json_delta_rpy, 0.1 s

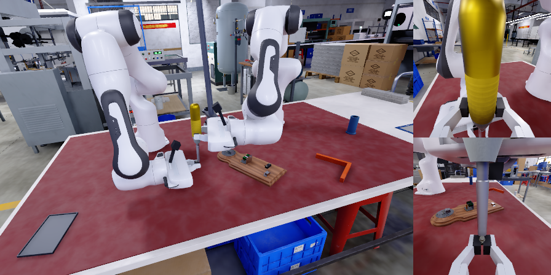R 460 -201 93, 0 100 0, 100 0 0, 3. L 462 -188 218, -26 -96 4, -97 26 1, 33. Camera 1099 -320 519, -87 22 -44, 28 96 -6

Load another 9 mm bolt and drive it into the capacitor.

{"right": {"position": {"x": 0.0, "y": -0.4, "z": 0.0}, "grip": 0.21}, "left": {"grip": 0.00}}
